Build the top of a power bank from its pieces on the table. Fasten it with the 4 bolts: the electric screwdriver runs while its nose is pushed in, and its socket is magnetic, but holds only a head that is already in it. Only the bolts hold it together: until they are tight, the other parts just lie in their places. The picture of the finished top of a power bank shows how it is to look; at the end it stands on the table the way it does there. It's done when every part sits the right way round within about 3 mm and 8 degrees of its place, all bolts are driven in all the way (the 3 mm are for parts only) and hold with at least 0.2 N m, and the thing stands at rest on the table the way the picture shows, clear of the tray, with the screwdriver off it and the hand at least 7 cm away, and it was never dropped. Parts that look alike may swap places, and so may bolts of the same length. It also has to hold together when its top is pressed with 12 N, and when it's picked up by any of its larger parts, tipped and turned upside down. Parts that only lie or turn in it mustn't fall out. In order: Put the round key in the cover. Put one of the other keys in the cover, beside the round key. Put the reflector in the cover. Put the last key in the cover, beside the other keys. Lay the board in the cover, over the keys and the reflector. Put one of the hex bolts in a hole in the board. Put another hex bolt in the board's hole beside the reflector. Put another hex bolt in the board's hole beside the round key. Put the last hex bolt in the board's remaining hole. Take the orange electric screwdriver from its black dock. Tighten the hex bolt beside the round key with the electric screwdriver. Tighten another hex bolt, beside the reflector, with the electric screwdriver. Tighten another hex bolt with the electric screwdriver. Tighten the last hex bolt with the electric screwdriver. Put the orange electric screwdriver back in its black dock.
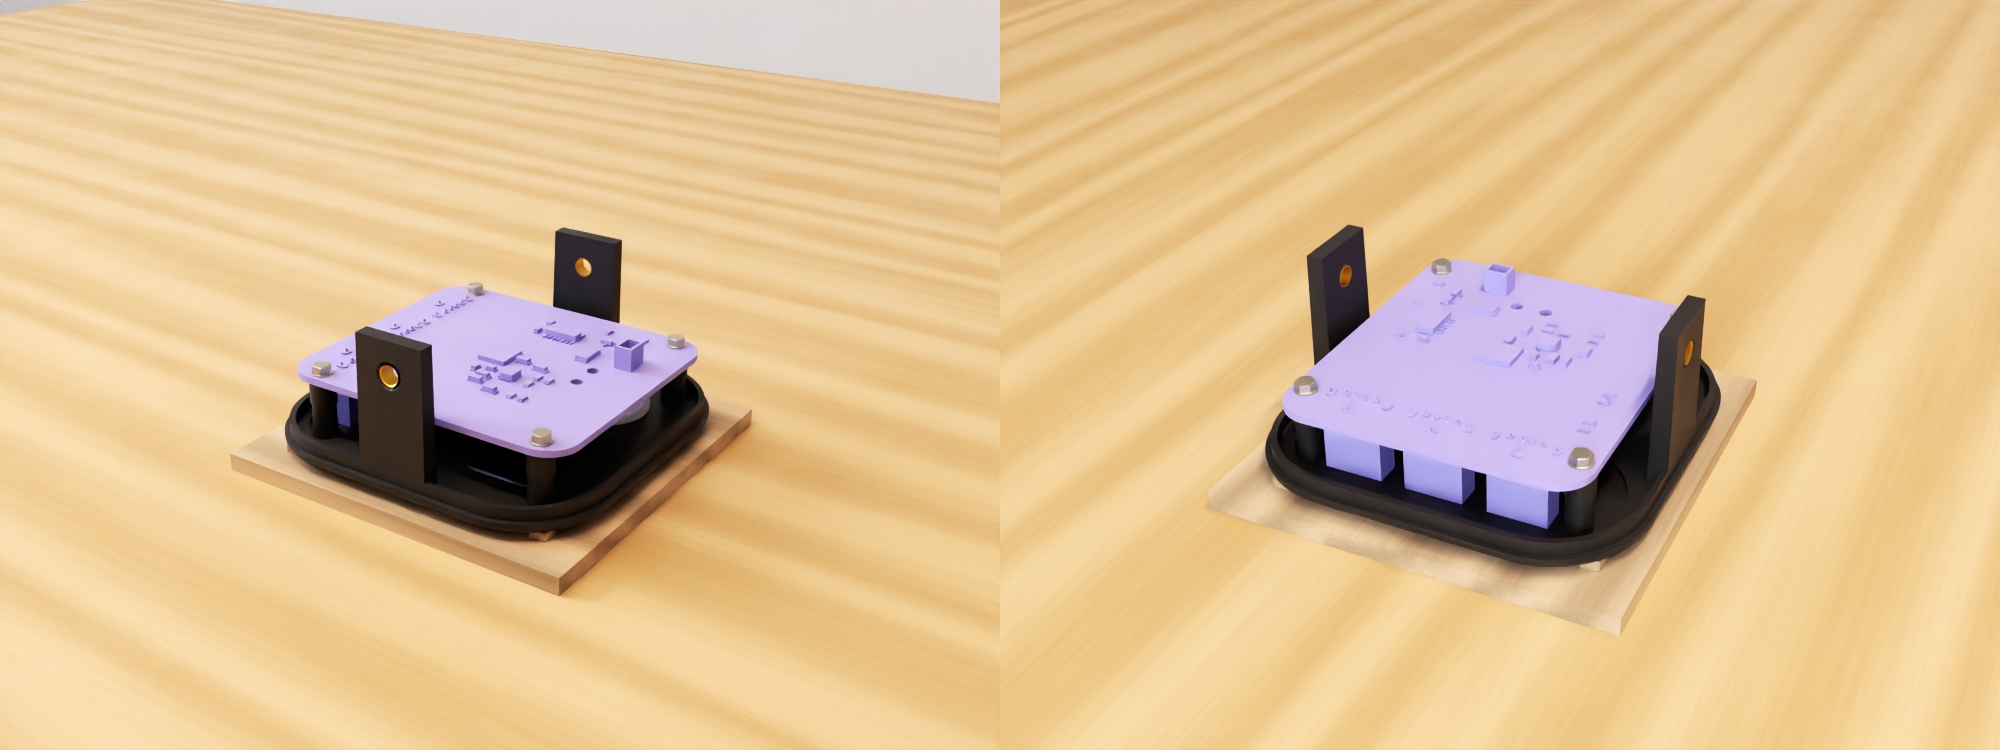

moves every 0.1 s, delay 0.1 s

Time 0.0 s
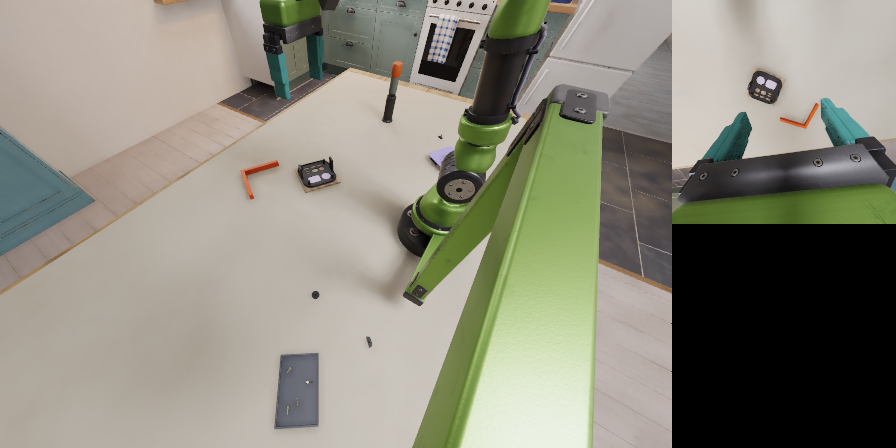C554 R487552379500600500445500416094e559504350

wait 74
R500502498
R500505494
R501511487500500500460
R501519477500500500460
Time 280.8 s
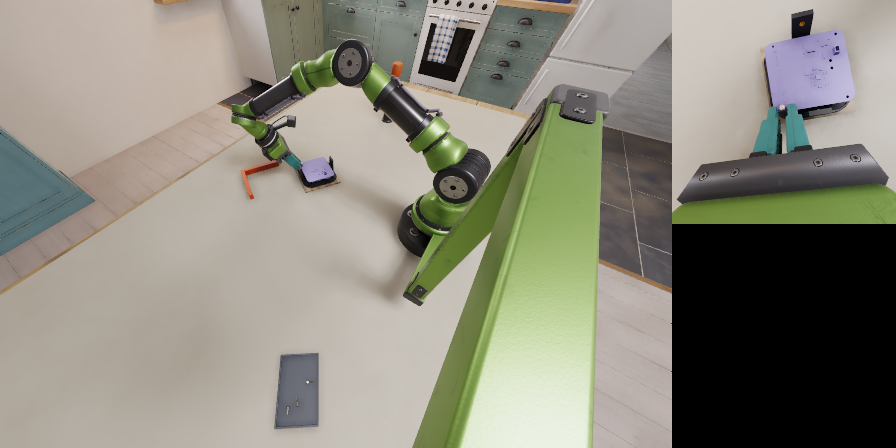C554 R473626408549585519539498408013e515544385

R502466484501501500510
R503465470501502499500
R504470458501502497500
R505479449501503496500
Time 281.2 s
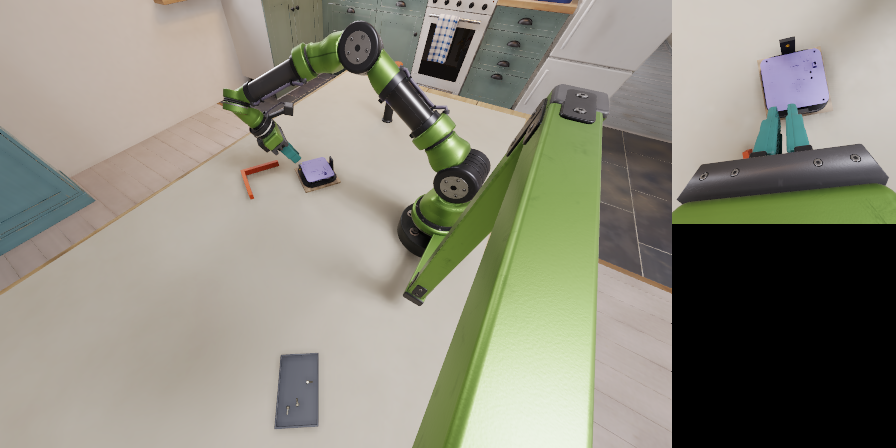C554 R474614402549585519537499407013e517536380

R506487447501504496500e500489483
R507492447501504496500
R508494446501504496500
R507497445501504496500
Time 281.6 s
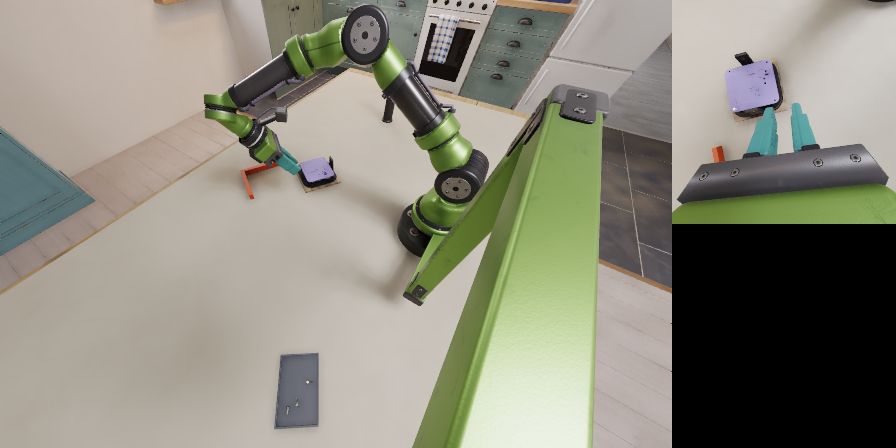C554 R477607380554582518533499406023e518530372

R506499445501504497500
R507500445501504496500
R508501446501504496500e491504485
R509503445501504496500
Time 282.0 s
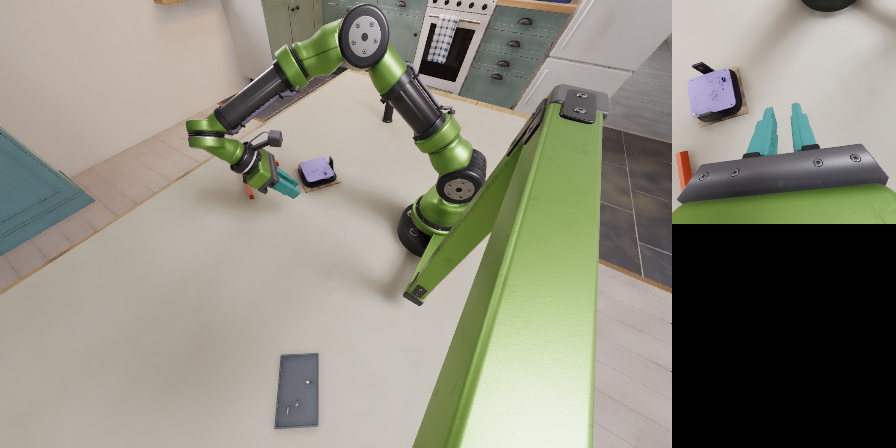C554 R480606356559579517528500404023e515530363

R509504444500504496500
R508506444500504496500
R507508446501504497500
R507509446501504497500
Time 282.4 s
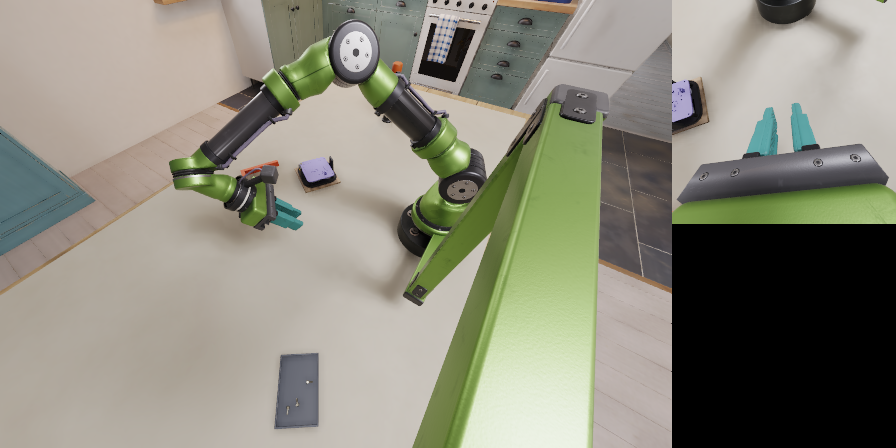C554 R484608332565575514522499402023e510533355

R507508446500504497500
R508507447500504496500
R508508448500504496500e487520477
R507509447500504496500
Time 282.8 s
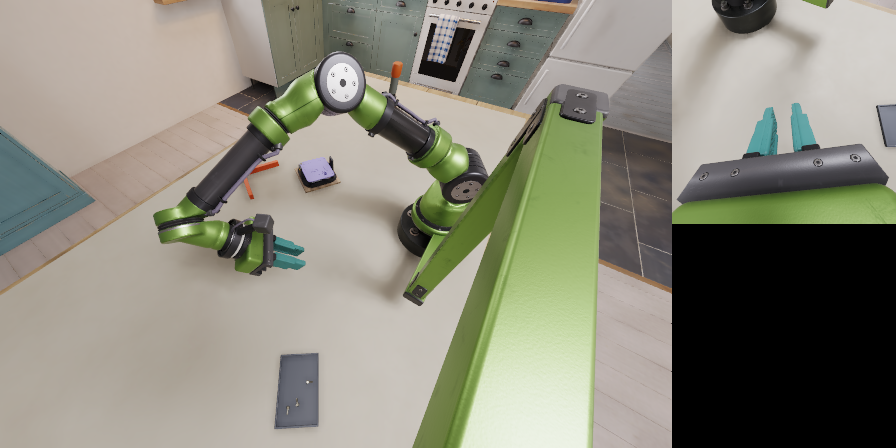C554 R487611309570571512517500401023e505539345

R506510446500505497500
R506512446500505497500
R506514446500504496500
R507515448500503497500
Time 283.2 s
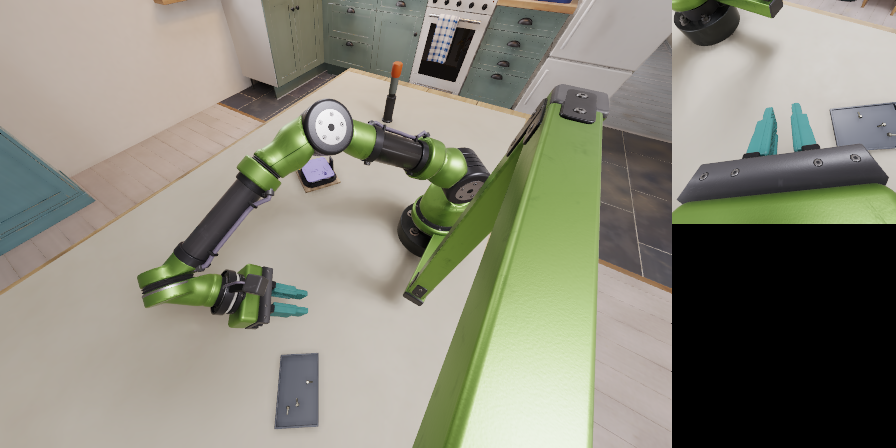C554 R491615286574567508510500401023e500550332

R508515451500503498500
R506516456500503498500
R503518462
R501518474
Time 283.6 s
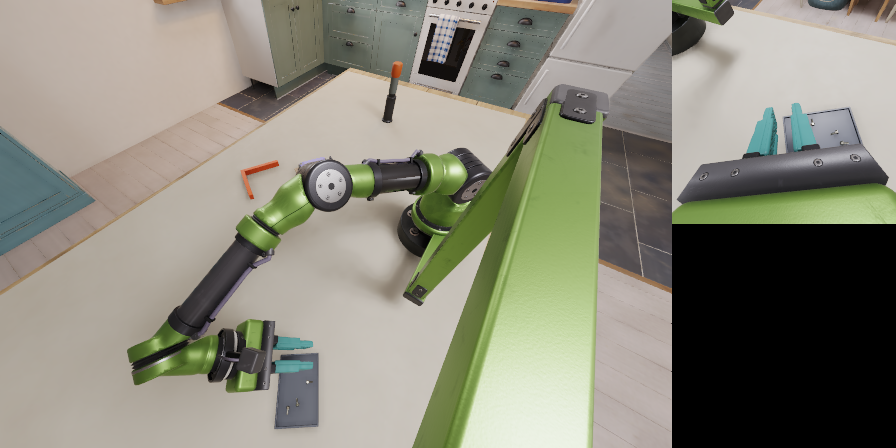C554 R494622265577563505506501400023e501563316

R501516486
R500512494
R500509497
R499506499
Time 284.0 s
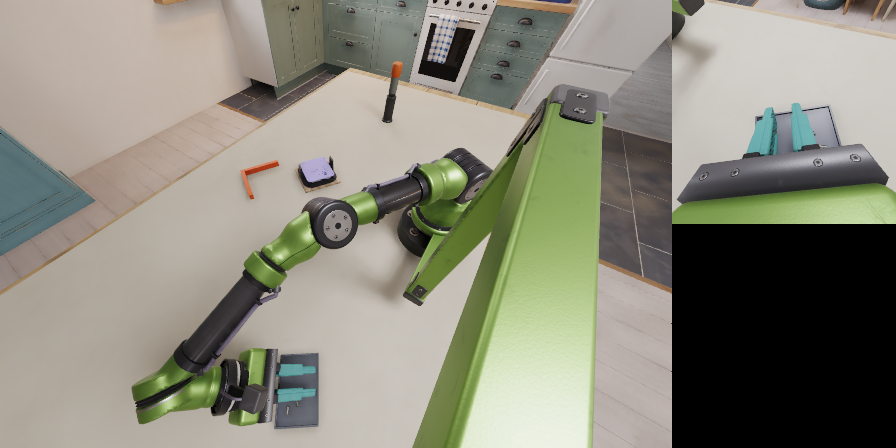C554 R495628257578563505506501400023e503572308

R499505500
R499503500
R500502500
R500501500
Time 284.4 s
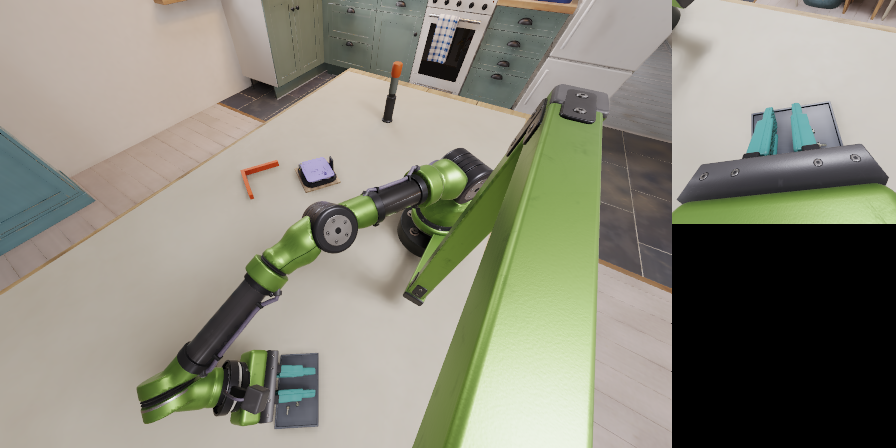C554 R495630257577563505506500400023e503573307

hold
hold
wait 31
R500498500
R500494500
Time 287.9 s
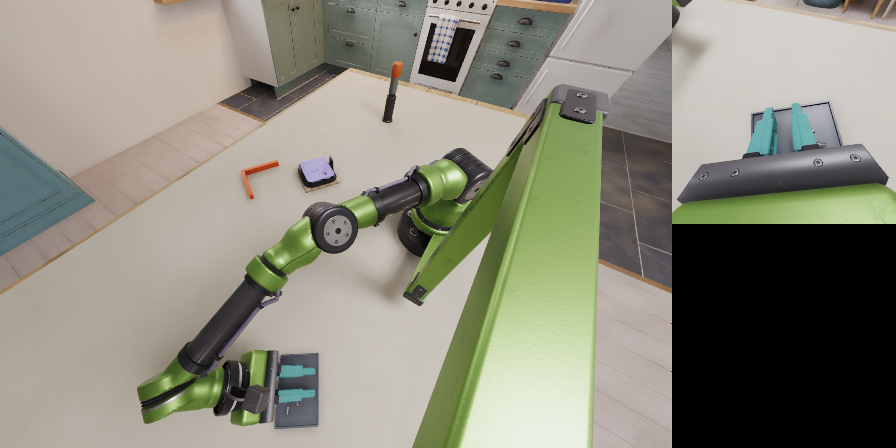C554 R495631257577563505506500400023e503573307

R499489500500500502500
R495485498499498508500
R491484497498496515518
R488485498498494522500e504463510
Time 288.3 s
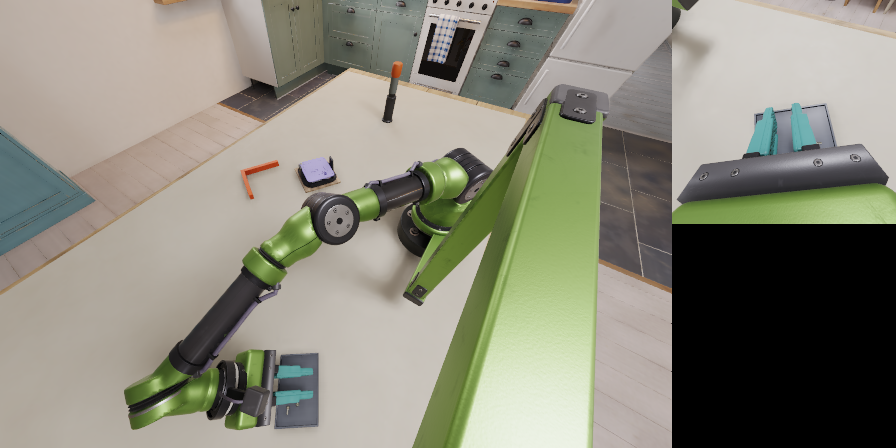C554 R493626256572569506508500400023e503569308

R486486499497493526500
R485487498496492527500
R485489497496492526500
R485490497495493526500
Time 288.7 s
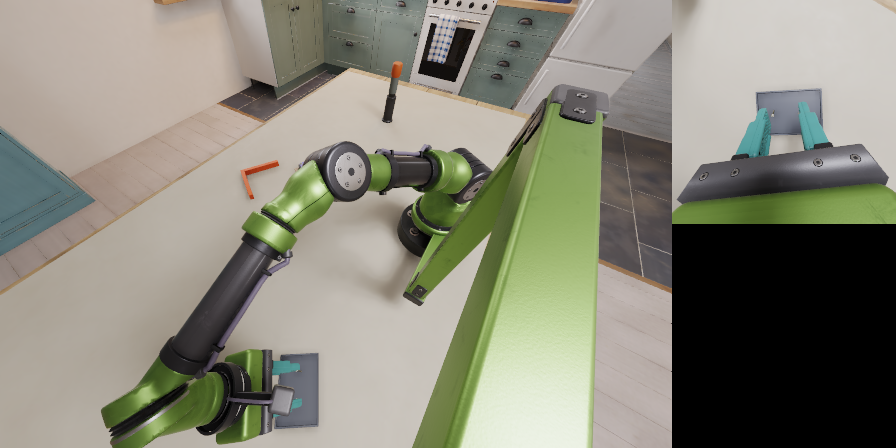C554 R488620256541591508519500402041e506552313

R484491497494493525500
R484493496494493523500
R486497496495495518500
R491500498497497511500
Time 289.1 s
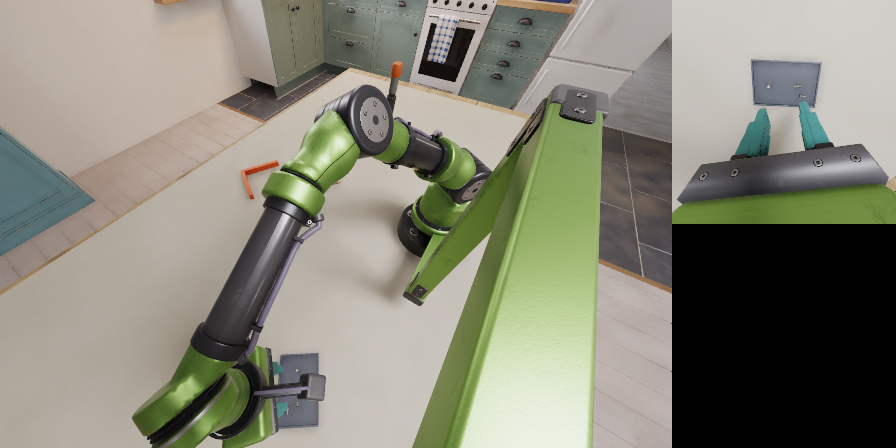C554 R481617254507600502529500404041e511538318

R496502499
hold
R500501500500500500500
hold
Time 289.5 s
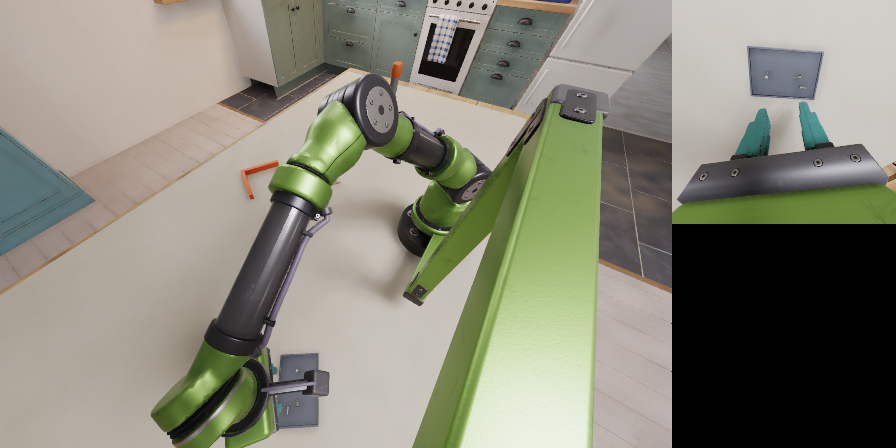C554 R479617254500600500530500405041e512536320

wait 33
R500499500
R500494500
R500488501500501499500
R502484502501503495500
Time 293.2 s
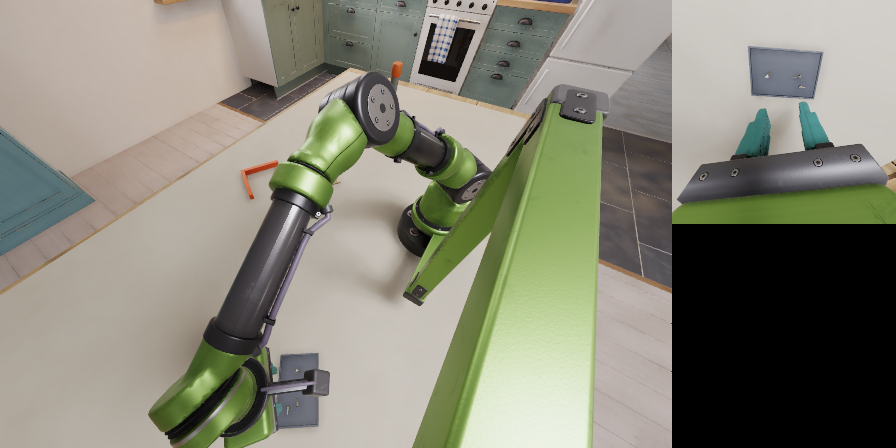C554 R480615254501600500530500404041e513535320

R505483504503506489482
R510492507504510483500
R513504509504513478500
R513513511504515475500
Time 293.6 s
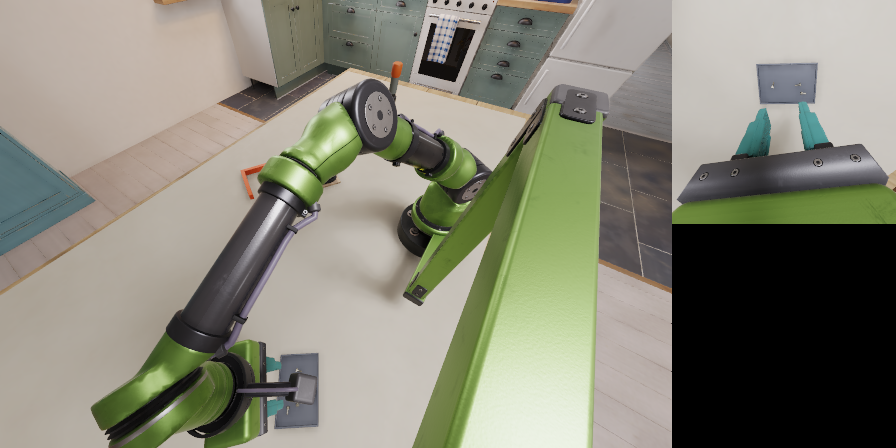C554 R483612257524597503516500401025e510539318

R512518510502515474500e480532503
R510520508501515475500
R509521506500515475500
R507522505498515475500
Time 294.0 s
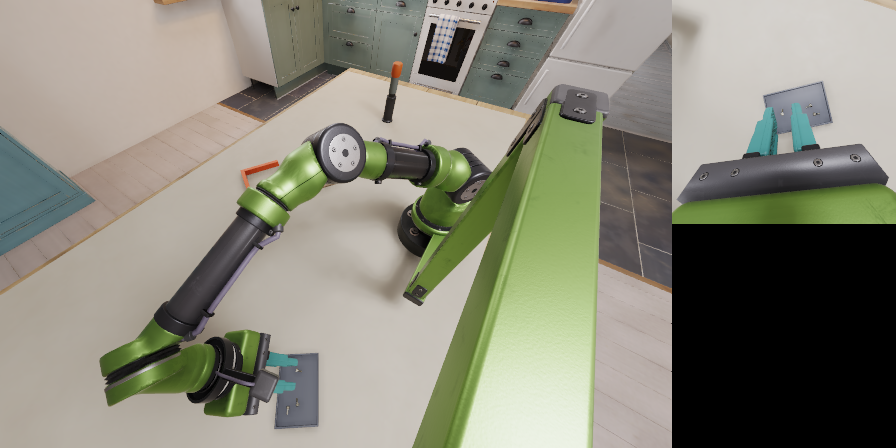C554 R487618260554584498496500400023e504549319

R504523505497514476500
R503520503497510484500
R502516502498505492500
R501511500499502497500
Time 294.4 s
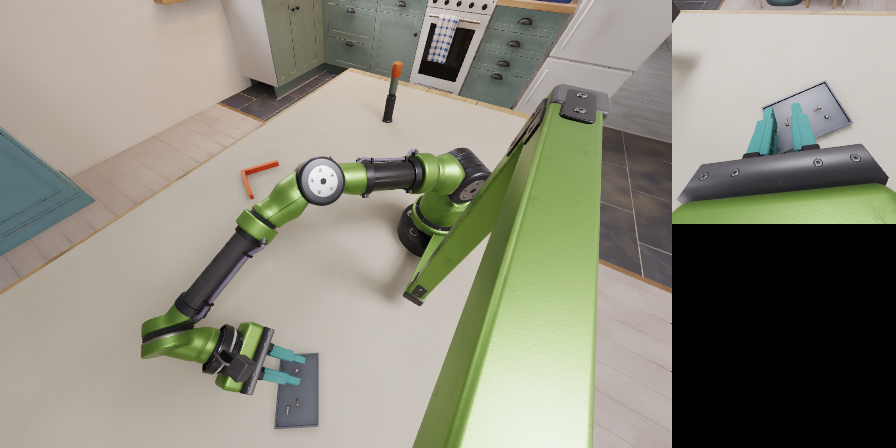C554 R489627261575565484479500402023e498564322

R500509500
R500506499500501500500
R500504499
R500503500500500500500
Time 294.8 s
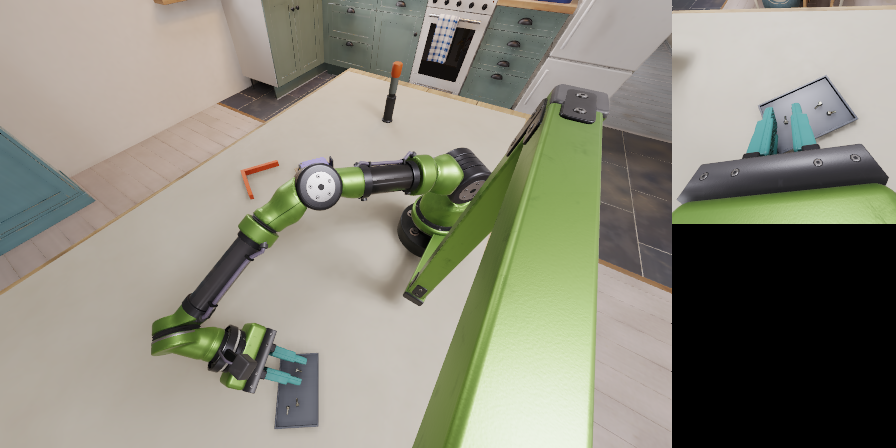C554 R489631261576563482477500403023e497567323

hold
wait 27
R500501500500500500497
hold
hold
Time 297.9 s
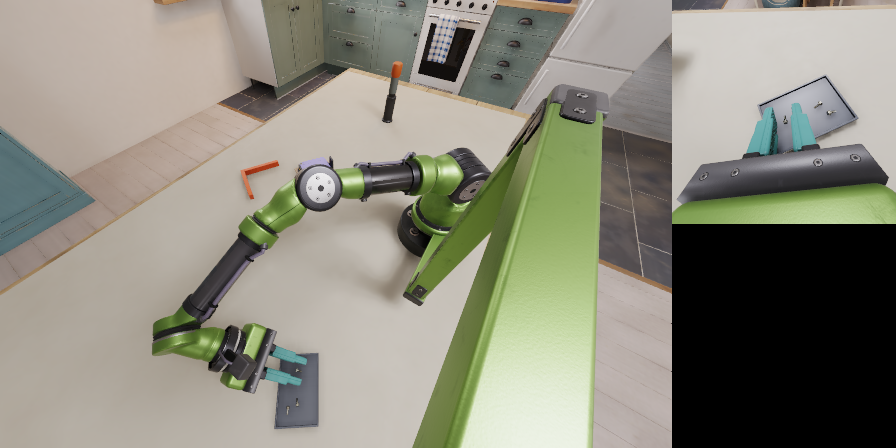C554 R489631261576563482477500403023e497568323

hold
R500501500500500500497
hold
R500501500500499501497
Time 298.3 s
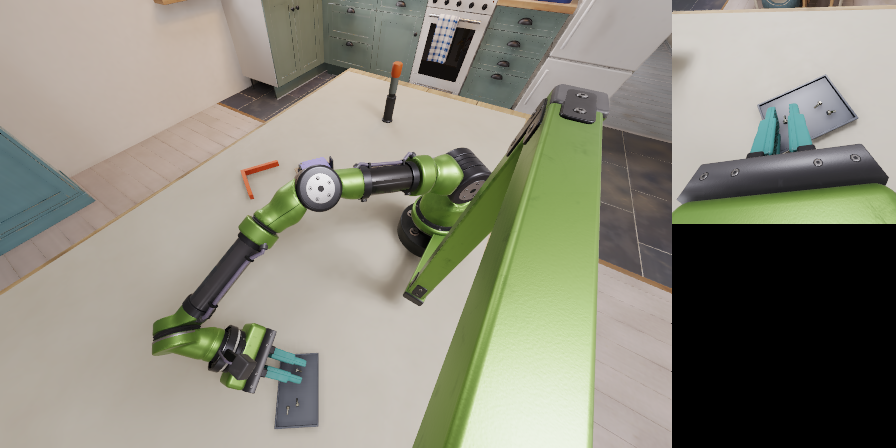C554 R489631261576563482477500403017e497568323

hold
R500501500500500500497
hold
R500501500500500500497
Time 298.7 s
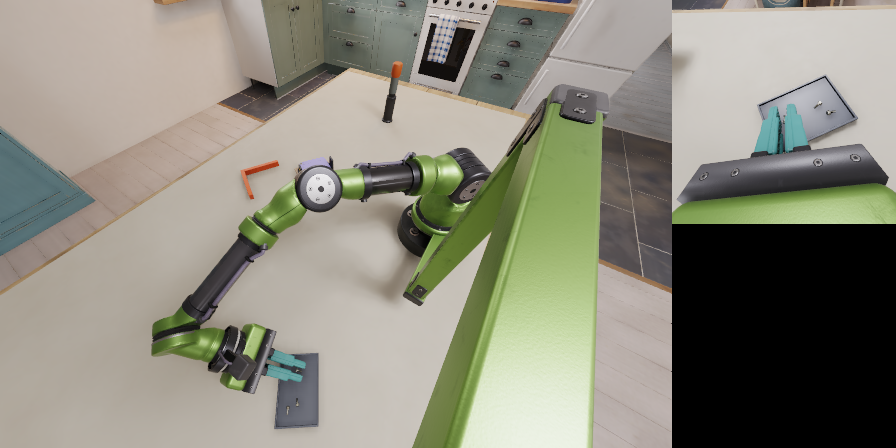C554 R489631261576563482477500403011e497568322

hold
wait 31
R501499501
R501493501
R501485505500500501500
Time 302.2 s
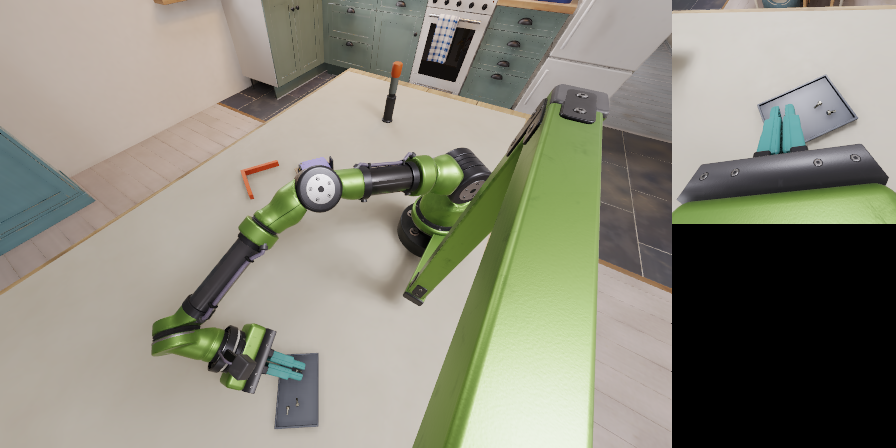C554 R489631261576563483478500403007e497568323

R502479516501499502500e500479519
R503478530501498504500
R504481542501496508500
R506485550502494511500
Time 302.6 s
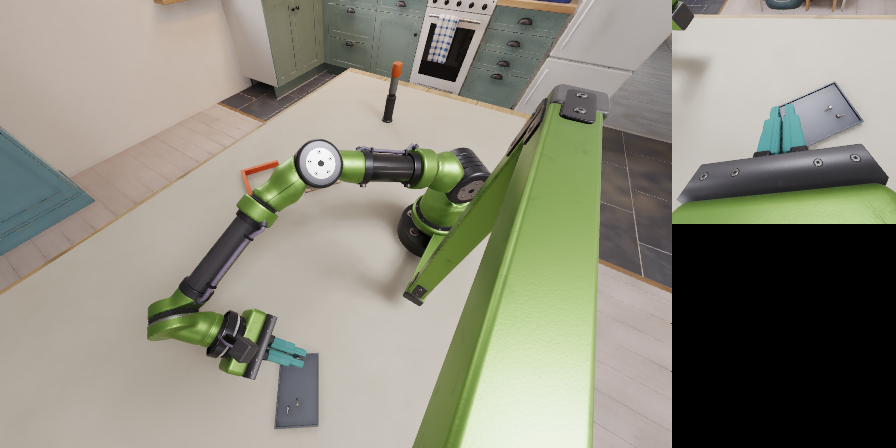C554 R490623268574565484479500402007e497559330

R507489553503493514500
R507492553503493516500
R507493552502492516500
R507493552502492516500
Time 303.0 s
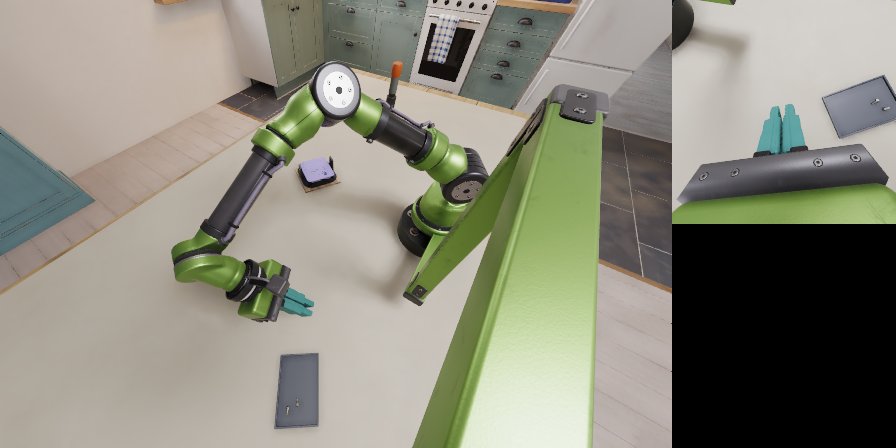C554 R493618290560579492488499401007e505539346

R506494553501492516500e536463529
R506496554501491516500
R506497554501491516500
R506497553500492516500
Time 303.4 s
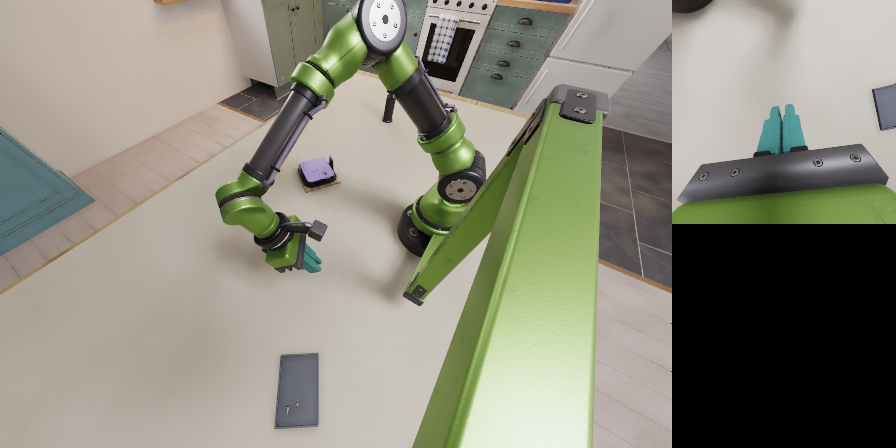C554 R496616315537593500501499400007e526519360

R505497551499492516500
R505497551499492516500e551477507
R506498551498492516500
R507499552498493515500
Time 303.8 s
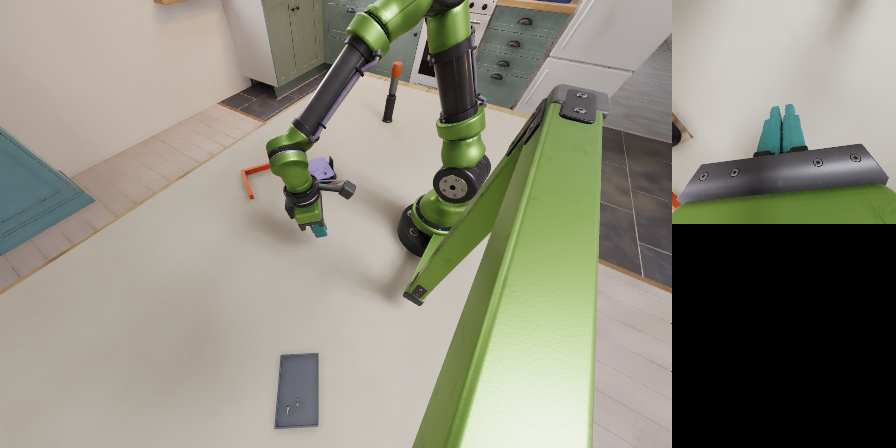C554 R498615337513599500513498401007e548508364

R507499552498493515500
R507500552497493515500e535489476
R507502552496492515500
R506502553496492516500e514497494
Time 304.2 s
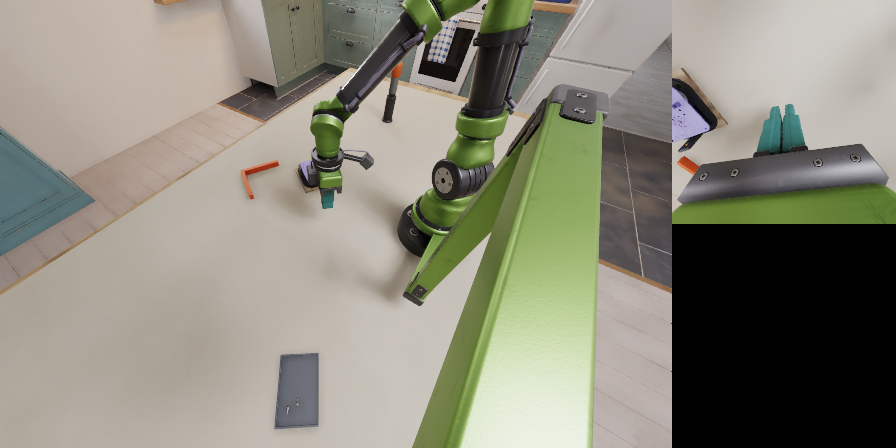C554 R500615357493600496523498403007e561504358

R506502553496492515500e509501508
R506503551496493514500e508504523
R506505548496493513500e508507534
R506508544497494511500e507510536
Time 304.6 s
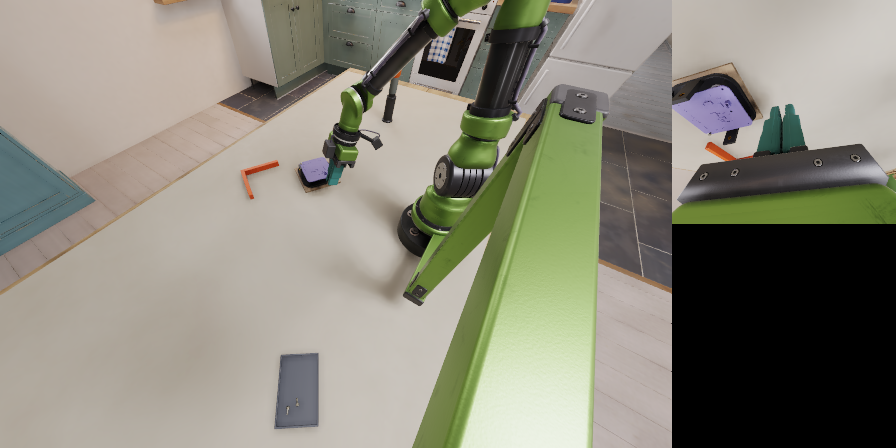C554 R503616382470594486535497406007e567505366

R505510539498496507500e503511533
R504512531499498504500e499511527
R502513520
R501512512e494506513
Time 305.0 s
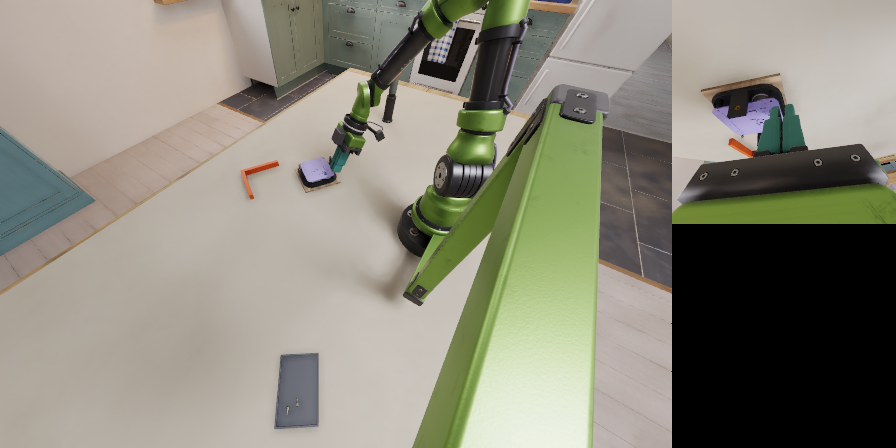C554 R504621397462591481540498408007e567510378

R501509506
R500506502
R500504501
R500502500
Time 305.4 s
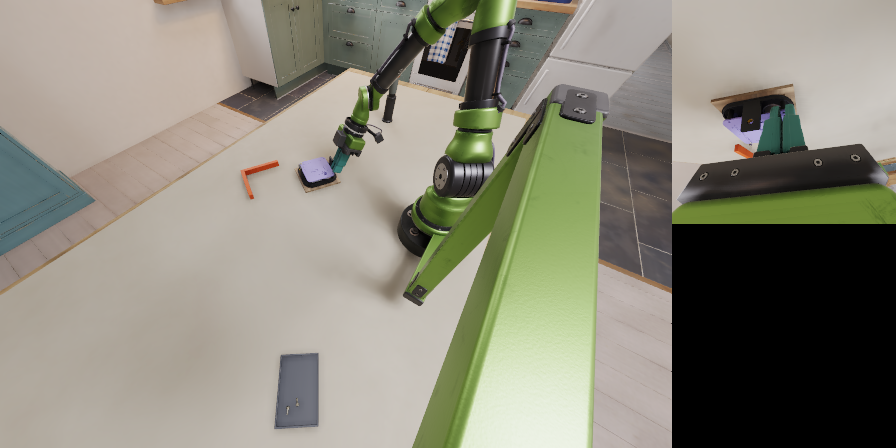C554 R505624399462591482540498408007e566511380

hold
hold
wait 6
R500500500500499500500
hold
